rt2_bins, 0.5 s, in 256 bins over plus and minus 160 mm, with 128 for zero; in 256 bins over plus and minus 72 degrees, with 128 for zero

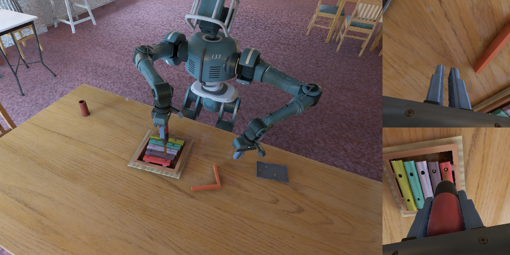R 554 9 992, 0 -2 -100, 97 26 -1, 35. L 405 312 841, 3 -25 -97, 71 -67 19, 8. Base. Camera 1203 427 1718, -67 -30 -67, -43 90 3

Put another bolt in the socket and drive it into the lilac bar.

0 128 128 128 128 128 128 255 106 200 119 125 152 138 234 128 128 128
